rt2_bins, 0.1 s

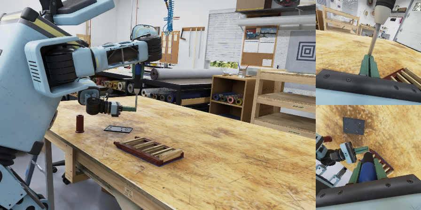R 533 -49 325, 0 0 -100, 87 -49 0, 32. L 525 -43 153, 87 -49 -7, -49 -87 2, 2. Base. Camera -310 -1119 447, 67 72 -19, 74 -67 6

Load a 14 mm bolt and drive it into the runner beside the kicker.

0 128 128 128 128 128 128 255 128 129 128 128 128 128 217 128 128 128
